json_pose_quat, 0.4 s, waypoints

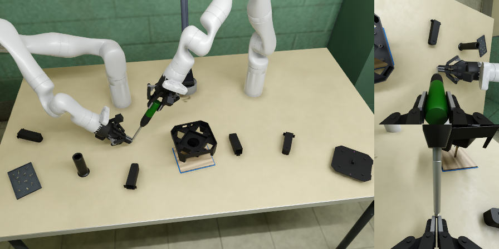R 358 -296 60, 1 71 -71, 100 0 0, 2. L 360 -161 247, 0 -49 -87, 0 -87 49, 31. Camera 1292 -143 1121, -68 7 -73, 12 99 -1
{"right": {"position": [0.358, -0.296, 0.060], "rotation": [0.268, -0.655, -0.652, -0.271], "gripper": 0.002}, "left": {"position": [0.360, -0.161, 0.247], "rotation": [0.255, 0.967, 0.001, -0.002], "gripper": 0.031}}

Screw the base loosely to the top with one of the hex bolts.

{"right": {"gripper": 0.000}, "left": {"position": [0.360, -0.163, 0.246], "rotation": [0.257, 0.966, 0.000, -0.002], "gripper": 0.000}}
